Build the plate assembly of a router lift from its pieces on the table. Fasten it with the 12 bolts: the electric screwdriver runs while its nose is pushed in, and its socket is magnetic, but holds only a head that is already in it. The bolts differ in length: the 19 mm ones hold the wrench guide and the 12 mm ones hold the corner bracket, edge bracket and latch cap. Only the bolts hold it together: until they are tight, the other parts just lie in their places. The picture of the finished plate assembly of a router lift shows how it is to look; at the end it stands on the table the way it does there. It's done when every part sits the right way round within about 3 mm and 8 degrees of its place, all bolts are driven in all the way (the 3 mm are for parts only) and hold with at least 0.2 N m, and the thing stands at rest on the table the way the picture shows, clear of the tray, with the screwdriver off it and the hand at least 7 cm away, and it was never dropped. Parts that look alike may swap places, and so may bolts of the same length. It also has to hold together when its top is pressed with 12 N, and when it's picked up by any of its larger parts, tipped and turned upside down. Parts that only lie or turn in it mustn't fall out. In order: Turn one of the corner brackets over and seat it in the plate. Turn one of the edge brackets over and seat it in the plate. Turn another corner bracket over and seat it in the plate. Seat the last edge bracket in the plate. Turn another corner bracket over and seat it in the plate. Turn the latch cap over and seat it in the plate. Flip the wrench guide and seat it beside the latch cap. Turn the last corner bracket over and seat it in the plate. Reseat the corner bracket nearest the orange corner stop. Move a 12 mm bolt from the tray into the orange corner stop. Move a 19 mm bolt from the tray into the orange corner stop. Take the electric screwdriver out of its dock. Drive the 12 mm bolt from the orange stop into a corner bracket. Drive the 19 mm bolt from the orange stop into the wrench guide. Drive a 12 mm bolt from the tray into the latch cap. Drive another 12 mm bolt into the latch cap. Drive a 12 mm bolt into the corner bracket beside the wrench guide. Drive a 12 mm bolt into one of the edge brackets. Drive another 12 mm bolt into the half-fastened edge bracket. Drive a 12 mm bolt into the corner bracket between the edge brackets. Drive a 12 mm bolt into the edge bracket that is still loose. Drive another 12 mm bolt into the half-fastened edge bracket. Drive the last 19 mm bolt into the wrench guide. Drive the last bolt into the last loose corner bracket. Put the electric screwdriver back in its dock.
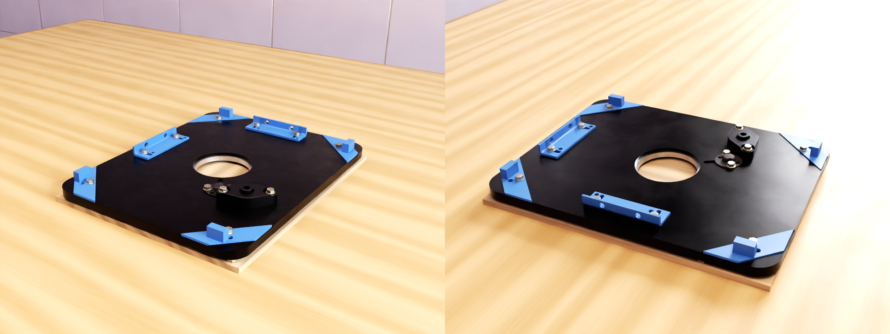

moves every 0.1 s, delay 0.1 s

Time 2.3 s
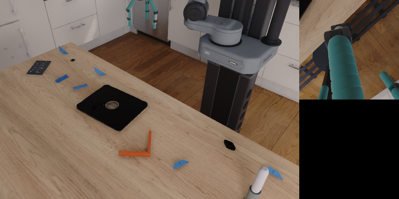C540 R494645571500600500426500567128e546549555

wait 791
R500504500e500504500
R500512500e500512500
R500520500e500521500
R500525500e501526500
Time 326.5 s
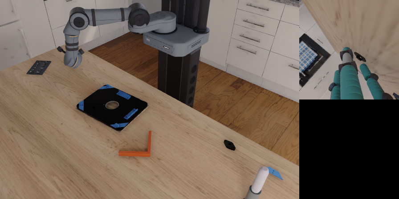C540 R381719619476542588511591460050e416632559

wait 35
R500499500
R500495500
R500490500499501501500
R500486500497503504500
R500485500494506509487
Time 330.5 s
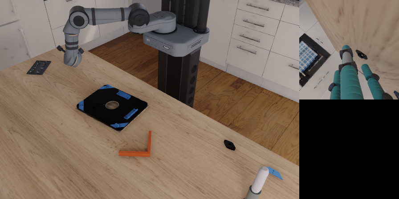C540 R381717619477543587509590458051e417628559

R501485500491510514500
R501487500487516520500
R500490501484521525500
R500493501483524528500
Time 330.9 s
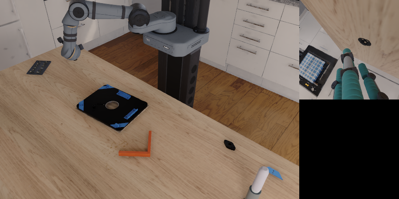C540 R381711619481551584479581446038e418617562

R501494500483526528500
R501494499483528527500e509481511
R500495500483530526500
R500497500484531525500
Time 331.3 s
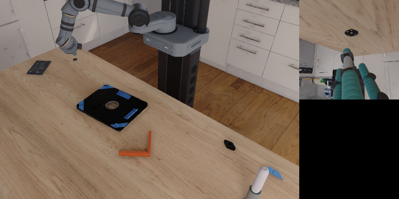C540 R381708619487563577434552446038e421611566

R500498501485532525500
R500499501486533524500
R501500500486534523500
R500500500487534522500
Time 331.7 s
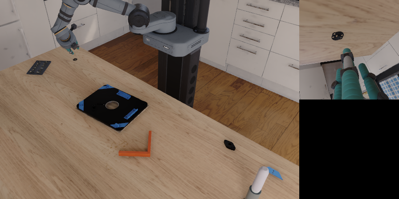C540 R381707619496577563401507486038e423605573

R500501500487535521500
R500501500487537521500
R500501500488538519500
R500501499488539517500
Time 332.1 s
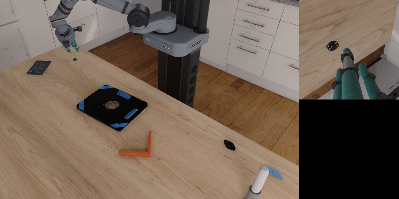C540 R381707619500587549411477540038e424602580

R500502499488539516500
R500503500489539515500
R500504500489540514500
R500505499489541513500
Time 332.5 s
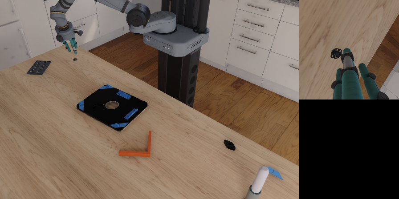C540 R381708619502594533457471585038e425602586

R500506499489541511500
R500507499489541510500
R500508500489542508500
R500507499489539506500
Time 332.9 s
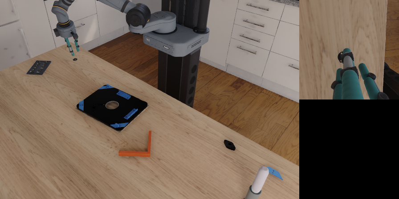C540 R382711619502599516520484597038e426604594

R500506499490534504500
R500504499492527503500
R501503500495518502500
R500502500497510501500
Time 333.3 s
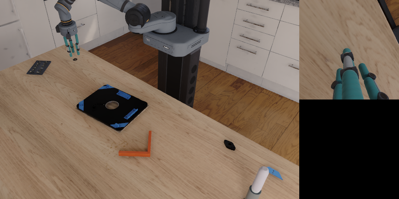C540 R382713619500600502563498578038e426606599

R500501499499504500500
hold
hold
hold
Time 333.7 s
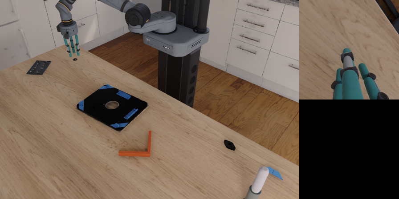C540 R382714618500600501568499574038e426606599

hold
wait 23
R500502500500500500486
R500505500
R499509500
